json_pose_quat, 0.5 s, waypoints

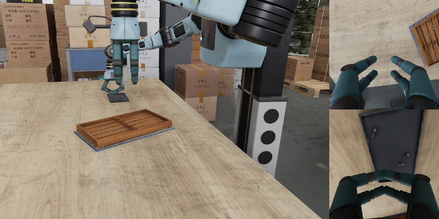R 487 -374 26, -1 16 -99, -100 -6 0, 0, tips 19 -5 108, 19 5 108, -19 5 109, -19 -5 109. L 393 337 276, 0 0 -100, 0 -100 0, 29, tips 19 22 130, 19 -23 131, -19 -23 131, -19 23 131. Base. Camera 371 980 411, -10 -94 -32, -99 10 2
{"right": {"position": [0.487, -0.374, 0.026], "rotation": [0.057, -0.727, 0.681, 0.059], "gripper": 0.000, "thumb": [0.019, -0.005, 0.108], "index": [0.019, 0.005, 0.108], "middle": [-0.019, 0.005, 0.109], "ring": [-0.019, -0.005, 0.109]}, "left": {"position": [0.393, 0.337, 0.276], "rotation": [0.000, 1.000, 0.000, -0.002], "gripper": 0.029, "thumb": [0.019, 0.022, 0.130], "index": [0.019, -0.023, 0.131], "middle": [-0.019, -0.023, 0.131], "ring": [-0.019, 0.023, 0.131]}, "base": [0.000, 0.000, 0.000]}

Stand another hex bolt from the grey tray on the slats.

{"right": {"position": [0.431, -0.262, 0.047], "rotation": [0.031, -0.895, 0.443, 0.045], "thumb": [0.019, 0.004, 0.100], "index": [0.019, -0.008, 0.096], "middle": [-0.019, -0.009, 0.097], "ring": [-0.019, 0.009, 0.096]}, "left": {"gripper": 0.028, "thumb": [0.019, 0.023, 0.130], "index": [0.019, -0.022, 0.131], "middle": [-0.019, -0.022, 0.131]}, "base": [0.000, 0.000, 0.001]}
